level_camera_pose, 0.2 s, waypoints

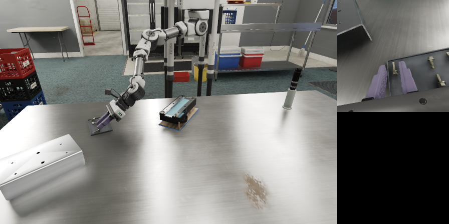R -314 481 781, -74 57 -36, -44 0 90, 24. Base. Camera 520, 0 47 88, 100 1 0
R422620445426557464456500590024 B500500500

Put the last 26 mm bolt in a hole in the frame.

R422620445427558464456500590024
